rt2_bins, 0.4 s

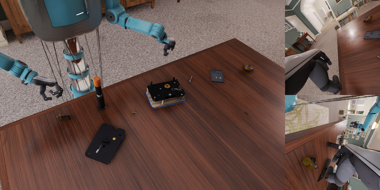R 354 -232 875, 79 -7 -61, 5 100 -5, 9, tips 18 30 106, 18 64 108, 7 43 74. L 348 499 876, 10 6 -99, 38 -92 -2, 25, tips 16 -19 106, 16 -74 108, 6 -44 74. Base. Camera 1234 -282 1698, -58 38 -72, 54 84 0

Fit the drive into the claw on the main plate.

0 139 125 87 128 128 126 230 128 128 128 128 128 128 128 128 128 128 128 128 128 128 128 188 128 128 128 128 128 128 128 128 128 128 128 128
